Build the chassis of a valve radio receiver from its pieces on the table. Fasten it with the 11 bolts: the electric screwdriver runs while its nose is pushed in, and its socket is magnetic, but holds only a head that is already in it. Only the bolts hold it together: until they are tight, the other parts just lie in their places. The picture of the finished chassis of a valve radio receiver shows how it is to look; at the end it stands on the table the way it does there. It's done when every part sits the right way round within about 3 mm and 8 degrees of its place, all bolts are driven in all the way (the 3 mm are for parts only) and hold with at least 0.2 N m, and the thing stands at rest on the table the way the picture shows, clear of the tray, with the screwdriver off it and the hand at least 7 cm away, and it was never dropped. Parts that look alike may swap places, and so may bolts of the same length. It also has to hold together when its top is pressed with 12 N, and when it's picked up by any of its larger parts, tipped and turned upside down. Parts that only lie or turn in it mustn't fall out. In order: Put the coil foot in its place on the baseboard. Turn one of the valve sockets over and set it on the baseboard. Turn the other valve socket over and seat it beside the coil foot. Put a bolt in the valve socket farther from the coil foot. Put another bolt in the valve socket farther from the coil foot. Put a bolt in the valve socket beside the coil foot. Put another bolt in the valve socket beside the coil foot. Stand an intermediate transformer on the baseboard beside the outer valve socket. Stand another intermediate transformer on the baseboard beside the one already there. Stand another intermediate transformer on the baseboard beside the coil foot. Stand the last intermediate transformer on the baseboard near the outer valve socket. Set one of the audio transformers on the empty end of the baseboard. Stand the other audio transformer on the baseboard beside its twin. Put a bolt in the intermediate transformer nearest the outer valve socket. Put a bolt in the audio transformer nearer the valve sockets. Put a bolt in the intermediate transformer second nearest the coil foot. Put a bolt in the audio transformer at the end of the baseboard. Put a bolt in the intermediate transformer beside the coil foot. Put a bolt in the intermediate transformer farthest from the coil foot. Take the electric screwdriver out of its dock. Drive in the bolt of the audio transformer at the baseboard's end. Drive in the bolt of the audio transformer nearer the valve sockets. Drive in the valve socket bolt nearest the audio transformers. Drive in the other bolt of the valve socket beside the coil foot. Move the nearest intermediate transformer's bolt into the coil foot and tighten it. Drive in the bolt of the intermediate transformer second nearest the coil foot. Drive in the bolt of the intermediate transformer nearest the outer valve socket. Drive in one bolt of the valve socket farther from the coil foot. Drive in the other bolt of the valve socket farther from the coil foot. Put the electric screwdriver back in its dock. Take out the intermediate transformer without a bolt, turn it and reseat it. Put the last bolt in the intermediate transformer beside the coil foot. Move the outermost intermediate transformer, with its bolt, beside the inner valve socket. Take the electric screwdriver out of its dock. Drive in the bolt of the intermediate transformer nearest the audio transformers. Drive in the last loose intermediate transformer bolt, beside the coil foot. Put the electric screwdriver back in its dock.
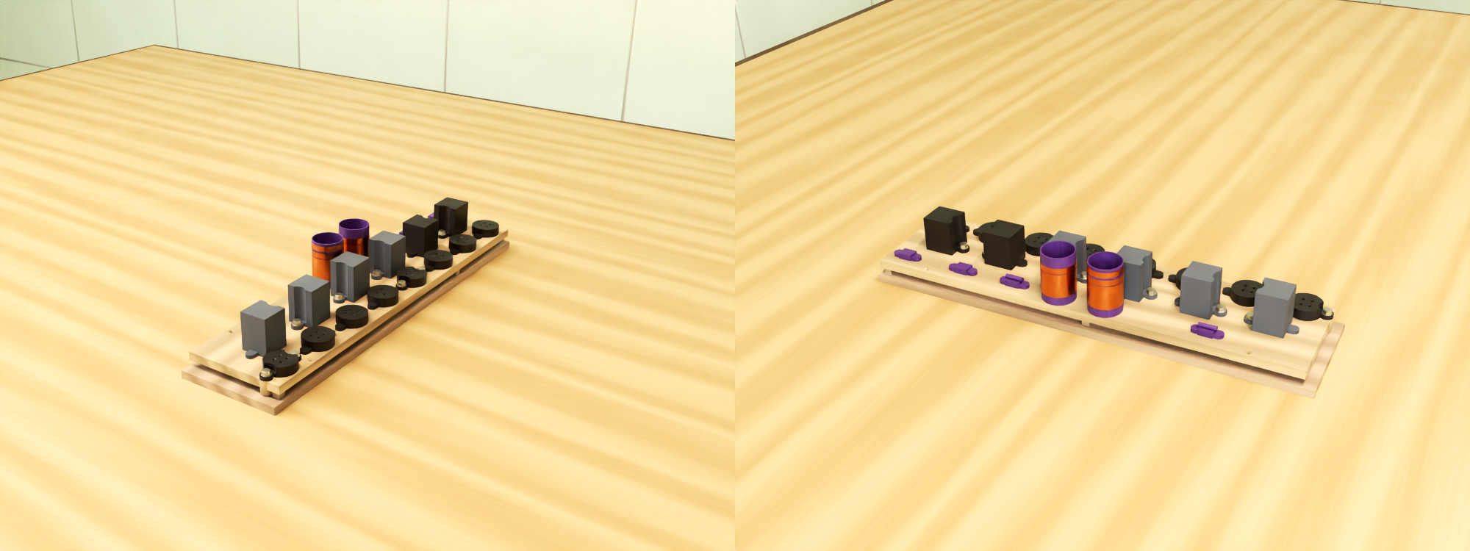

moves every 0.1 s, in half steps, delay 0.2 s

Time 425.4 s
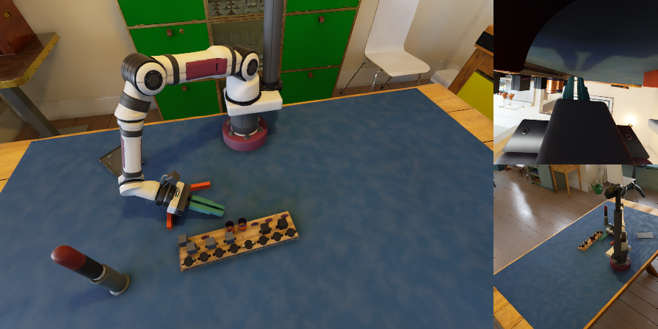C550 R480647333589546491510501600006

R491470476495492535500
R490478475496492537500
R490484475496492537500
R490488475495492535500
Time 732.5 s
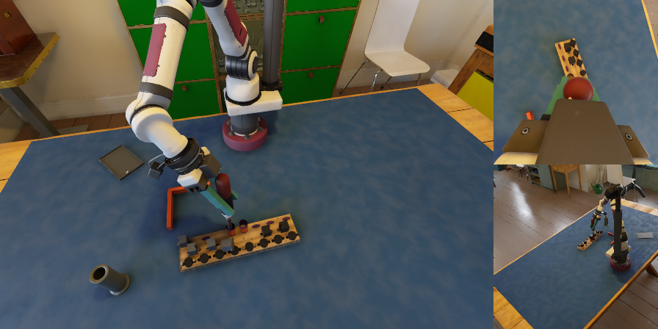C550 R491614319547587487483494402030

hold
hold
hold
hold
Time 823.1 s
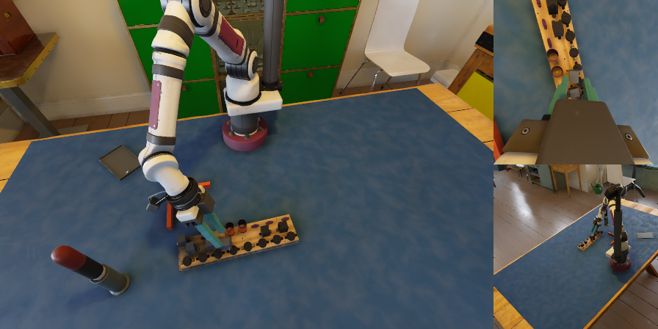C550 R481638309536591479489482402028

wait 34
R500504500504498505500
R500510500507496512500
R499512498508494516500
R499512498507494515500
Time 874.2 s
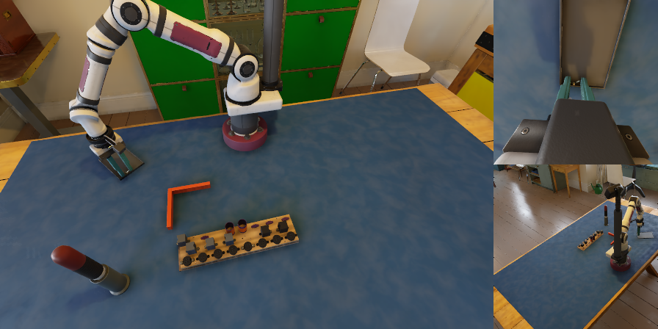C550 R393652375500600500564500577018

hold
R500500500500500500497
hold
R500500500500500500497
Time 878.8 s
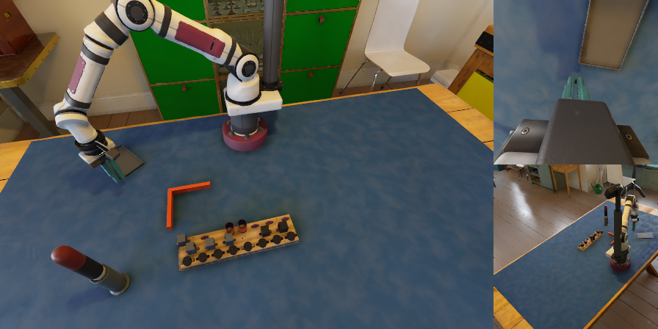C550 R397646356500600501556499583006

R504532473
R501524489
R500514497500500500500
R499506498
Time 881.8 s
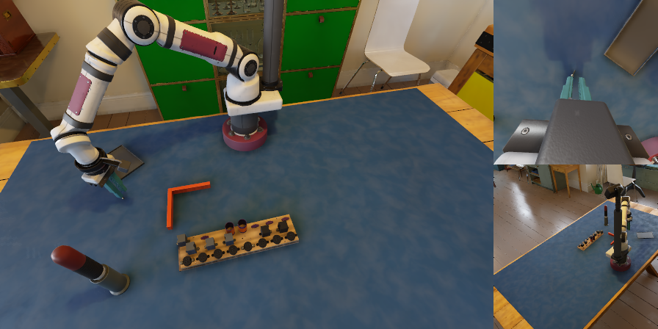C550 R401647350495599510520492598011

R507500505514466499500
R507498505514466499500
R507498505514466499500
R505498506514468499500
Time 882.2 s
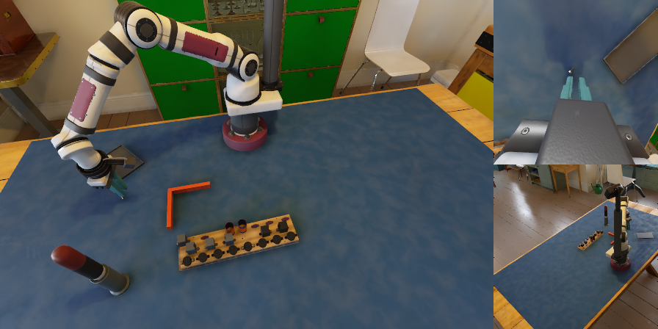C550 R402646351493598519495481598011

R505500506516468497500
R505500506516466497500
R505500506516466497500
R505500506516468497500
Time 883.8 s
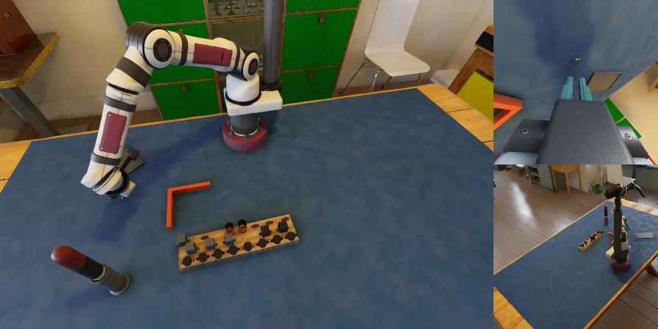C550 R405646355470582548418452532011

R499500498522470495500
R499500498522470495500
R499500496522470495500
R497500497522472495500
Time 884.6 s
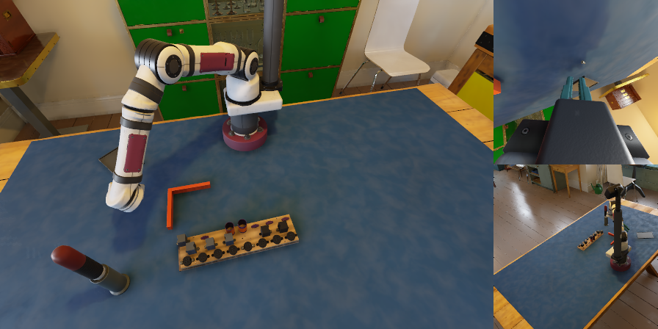C550 R405646354453568556412458478011

R498500491525474495500
R498500491525474495500
R500500490525472495500
R498500488525472495500
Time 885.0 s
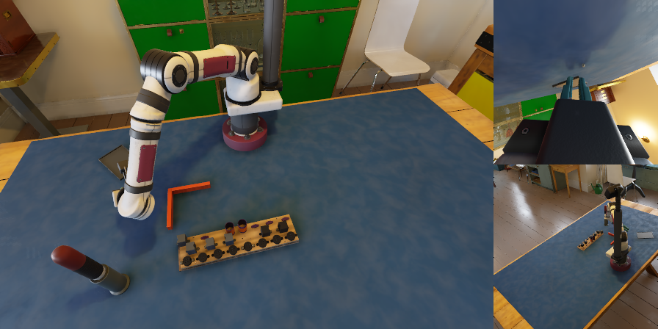C550 R404646352445560557417468454011

R497502487525474495500
R497504487526474497500
R499504486526474497500
R499506483526476497500
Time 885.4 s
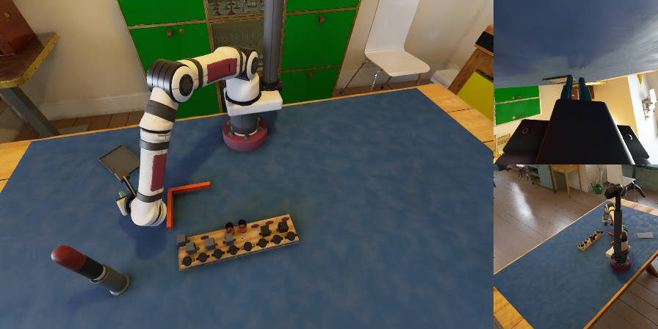C550 R403646350435552556428481433011

R499508486522480498500
R498512488517484499500
R499510493512488498500
hold
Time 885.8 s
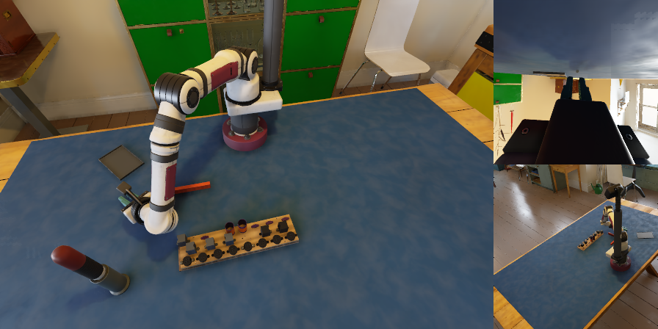C550 R403647347427544553440496420011

hold
hold
R500500500
hold
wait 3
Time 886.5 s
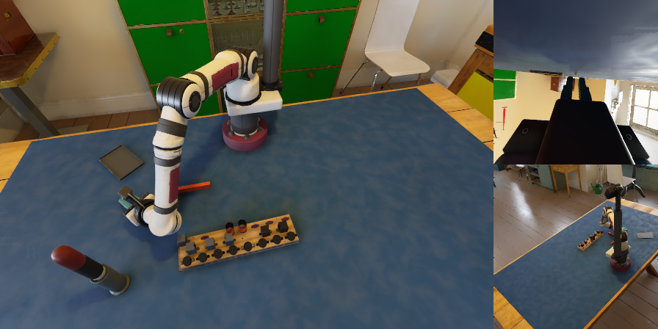C550 R403648346426542552442499418011

R498502501500504500500
R494504502500510500500
R491504502500514500500
R493504504500512500500
R494504505500506500500
R492504506500502500500
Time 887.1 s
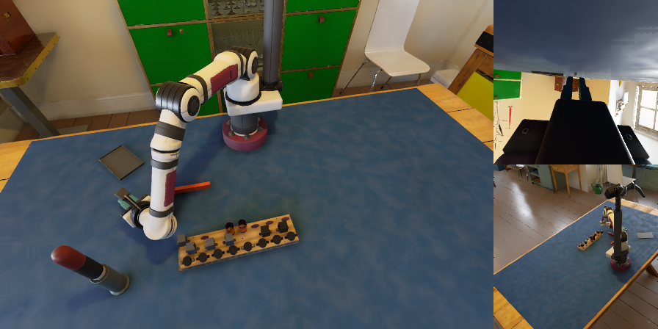C550 R402649347429542557437499422011

R492504506
R492506506
R492506506
R492504506
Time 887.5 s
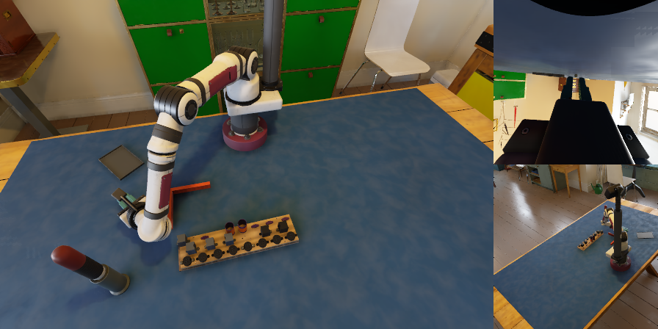C550 R401650348431542559435499424011

R494502505
R494502505
R495502504
R498502501
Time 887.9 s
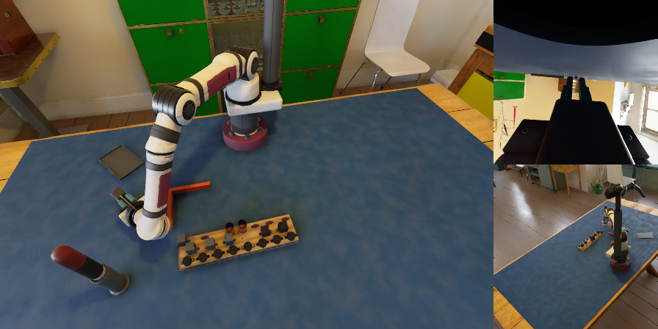C550 R399651349431542559435499424011

R500502500500500500489
hold
hold
hold
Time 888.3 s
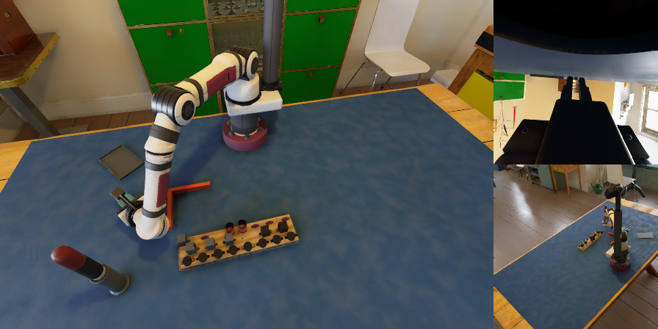C550 R398651350431542559435499424011

hold
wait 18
R504492499499498498500
R511476494498496494500
R523464487497494487500
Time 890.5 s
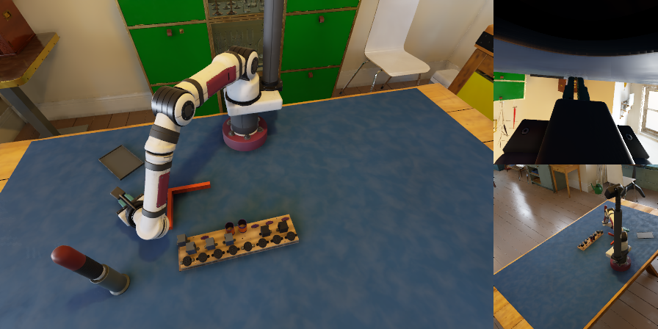C550 R399651350431543558435499424006

R539466478495490478500
R554476474493486472500
R557484471493484469500
R557488471493484469500
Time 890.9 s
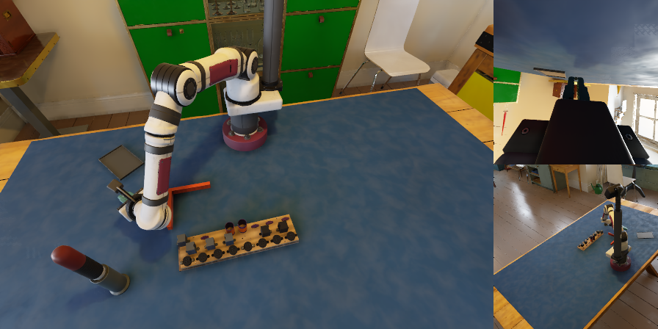C550 R405645346432552552441504419006

R555490473492484468500
R557492471492482468500
R560492469492482468500
R560494469492484468500
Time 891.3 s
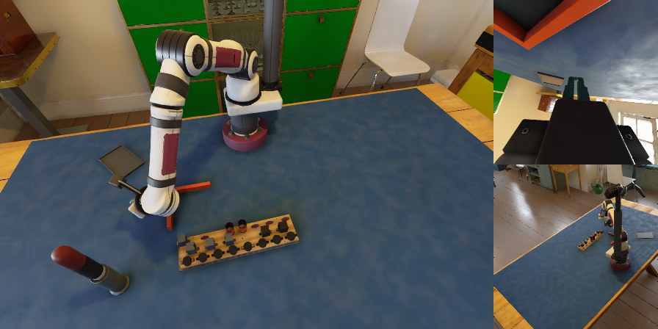C550 R417642340440569540454510412006

R558494470490484466500
R558494473490484466500
R560494472492482468500
R561494470492482468500
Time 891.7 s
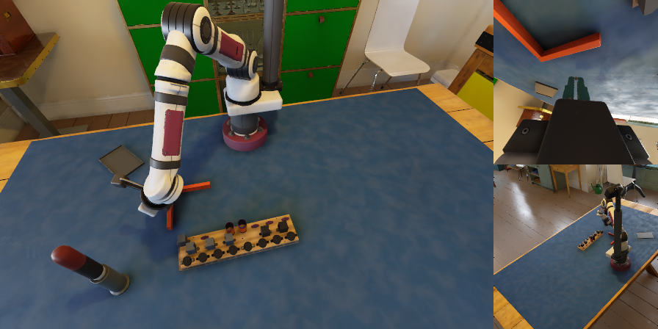C550 R430640334453584528468514406006

R563494469492482468500
R561492470490482466500
R561492470490484466500
R563494469492484468500
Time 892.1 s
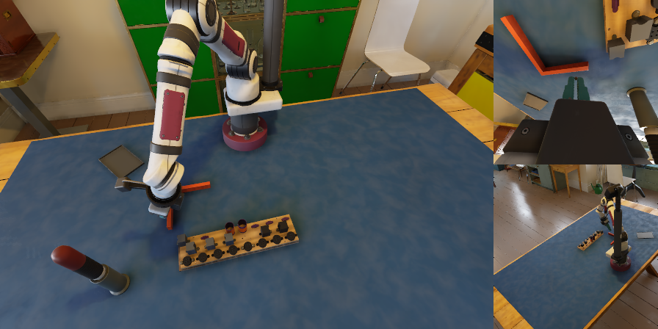C550 R443639327470594517484513402006

R563496469492482468500
R564498471490482466500
R564498471490482466500
R565498472489482468500
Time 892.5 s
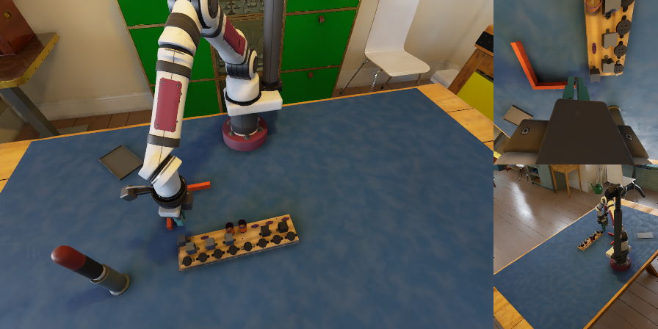C550 R458637320494599508501508400006

R566500474489482468500
R565502475492484468500
R561504473492484468500
R551512476493486472500
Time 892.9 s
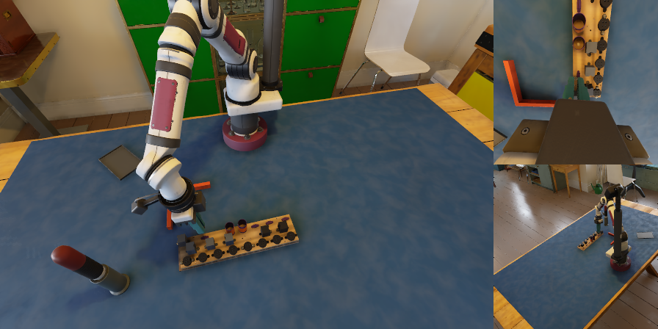C550 R470637315512599502514501401006

R534522485495490481500
R519530492495494488500
R507534496
R502528499
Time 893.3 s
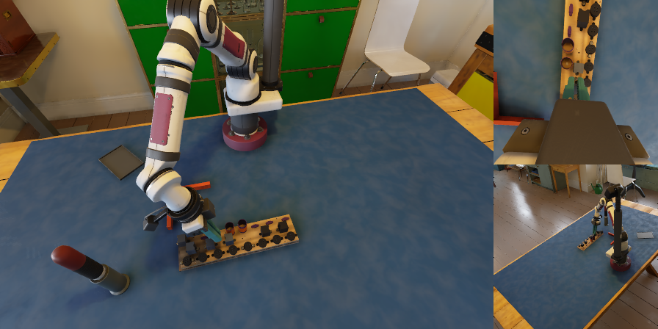C550 R480641311528596500522494403006

R500514500
R500504500
hold
hold
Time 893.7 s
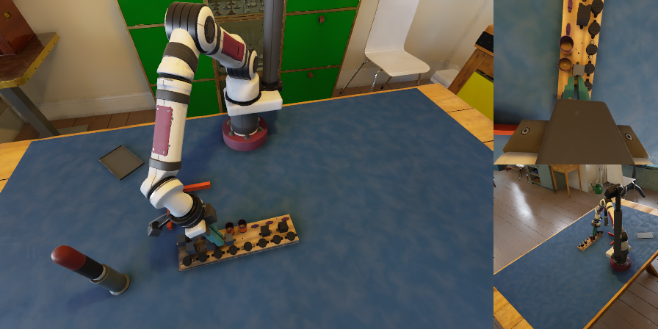C550 R480645311530595500523492403006

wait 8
R502500499
R506500498
hold
R503502500
hold
hold
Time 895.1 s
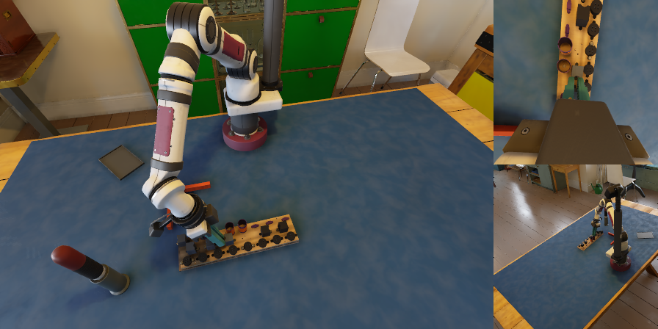C550 R481645311530595500523493403006

hold
R500502500
hold
R499502498
hold
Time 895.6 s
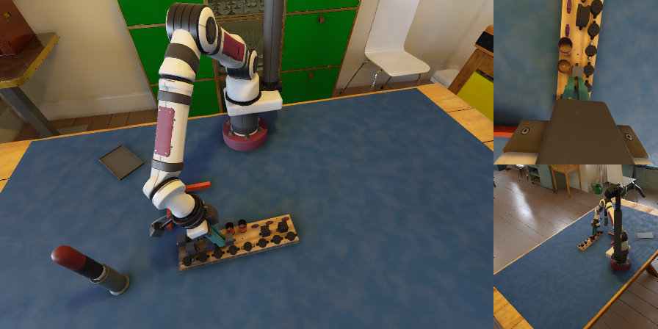C550 R481646311530595500523492403006

R498502501
R500504503
R501504502
hold
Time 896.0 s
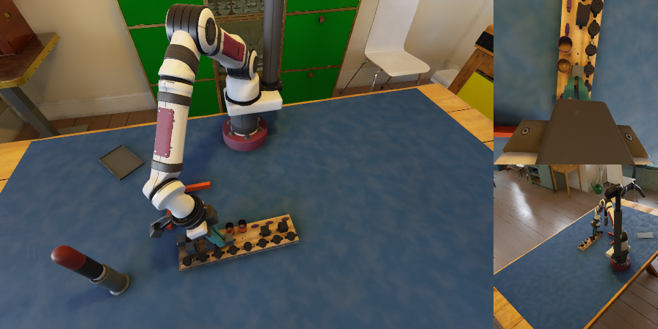C550 R481646311530595500523492403006

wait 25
R500500500500500500515
R500500500500500500504
hold
hold
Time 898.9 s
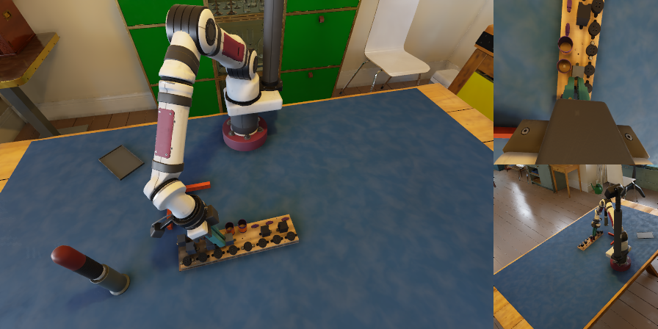C550 R481647311530595500523492403006

hold
hold
R500498500
R499478498500502500500
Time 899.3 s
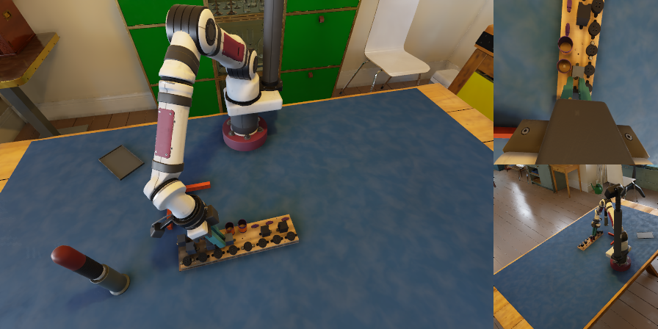C550 R481647311530595500523492403010

R496456498500504500500
R490456500503516503500
R484468500505528503523
R480480501507534505500
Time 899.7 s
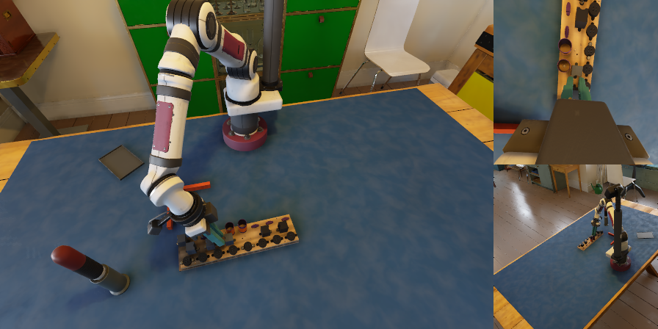C550 R481642311530595499521492403010

R480486501507536505500
R480490501505536506500
R479492499505536506500
R479494499507538505500
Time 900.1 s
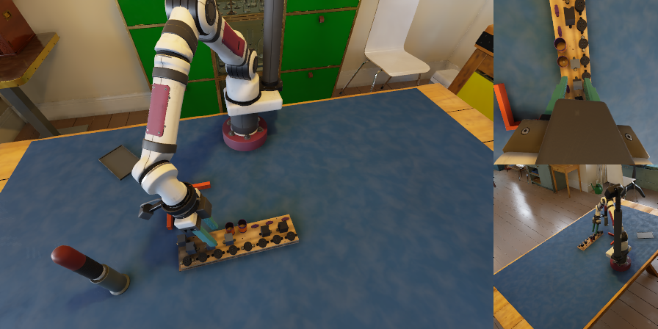C550 R477637311526596496498497400033

R479494499507538505500
R479494499505536506500
R479496499505536506500
R477496501507536505500
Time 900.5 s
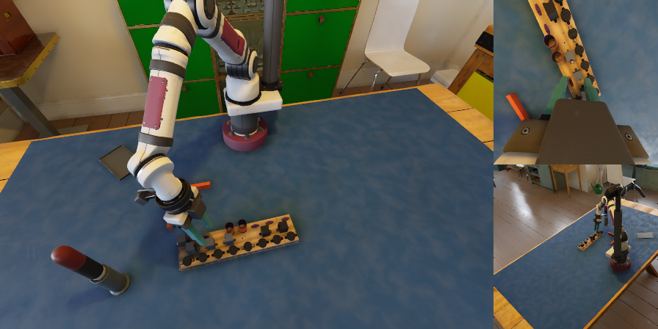C550 R472635311521598494470500405033

R477496501507536505500
R478496502505536506500
R478498502506538508500
R478500502508538506500
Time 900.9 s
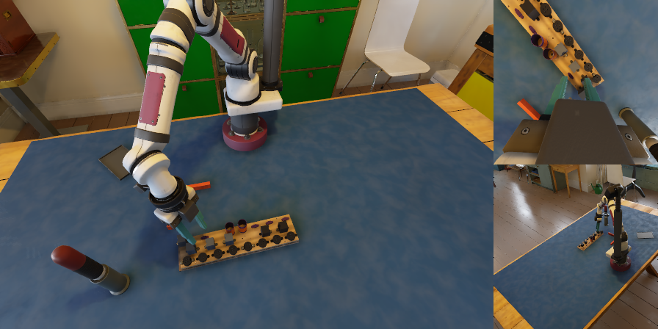C550 R468634311515599493445503416033

R480500501507536505500
R480502501505536506500
R480502501505536506500
R480502501505536506500
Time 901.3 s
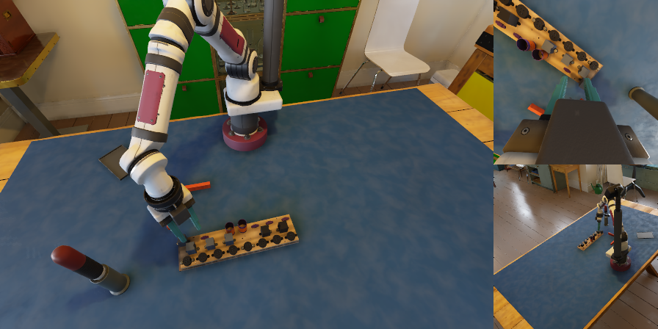C550 R463634311509599495424503435033

R480504501507536505500
R480506501507536505500
R480510501505536506500
R486520501504526505500
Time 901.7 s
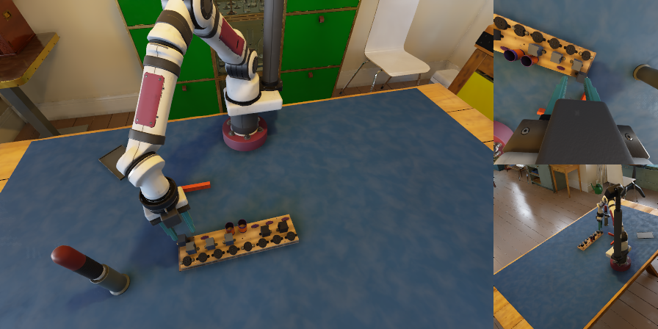C550 R459634311504600497409502458033

R491528502503516503500
R496520501
hold
hold
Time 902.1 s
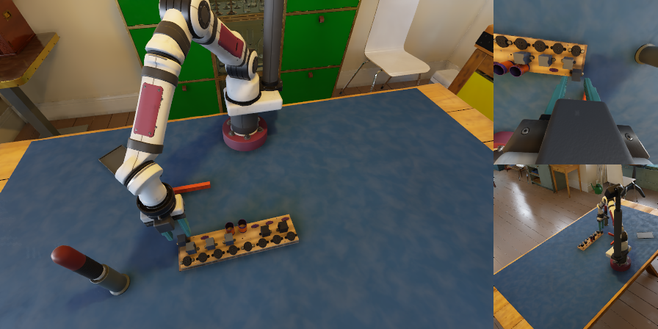C550 R455638311501600500403500477033

R500500500
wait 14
R500504497
R500510497
R502516499
